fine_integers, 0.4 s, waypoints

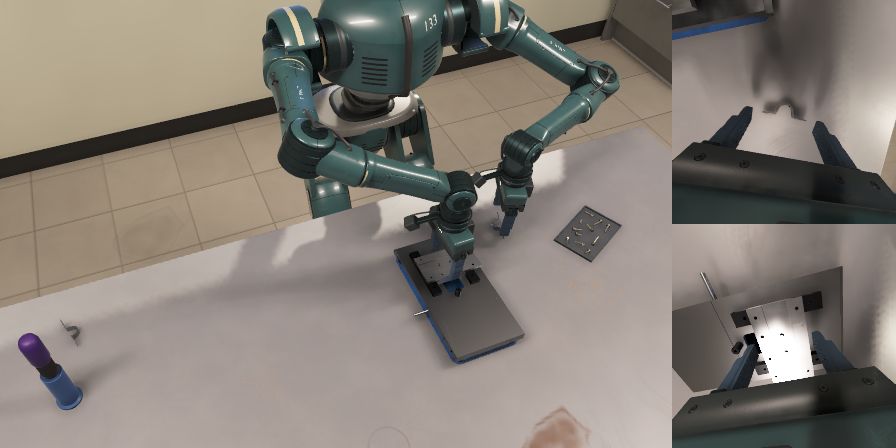R 450 -25 70, 0 1 -100, -100 0 0, 76. L 366 169 45, -1 -1 -100, -92 38 0, 85. Base. Camera 1117 -523 1091, -62 23 -75, 36 93 0
44982,-2477,6955,-22100,22210,194,7575,36611,16936,4519,17414,-26051,25,8477,0,0,0

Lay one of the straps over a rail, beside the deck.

43910,-2894,12328,-24520,18474,831,7575,36723,17515,1892,17511,-25991,33,8209,-11,21,0
